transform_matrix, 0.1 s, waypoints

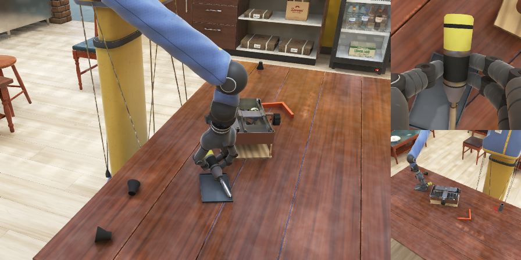R 571 -643 59, -19 31 -93, 74 66 7, 31, tips 0 -27 176, 15 26 178, -15 26 178. Base. Camera 870 -1639 757, -30 82 -48, 94 35 1
matrix: -0.641 0.744 -0.187 0.571 0.680 0.664 0.312 -0.643 0.356 0.072 -0.932 0.059; gripper: 0.031; thumb: 0.000 -0.027 0.176; index: 0.015 0.026 0.178; middle: -0.015 0.026 0.178
base: 0.000 0.000 0.000

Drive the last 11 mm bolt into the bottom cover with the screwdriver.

matrix: -0.637 0.715 -0.289 0.573 0.685 0.697 0.213 -0.642 0.354 -0.062 -0.933 0.060; gripper: 0.017; thumb: 0.000 -0.006 0.168; index: 0.015 0.009 0.172; middle: -0.015 0.009 0.172
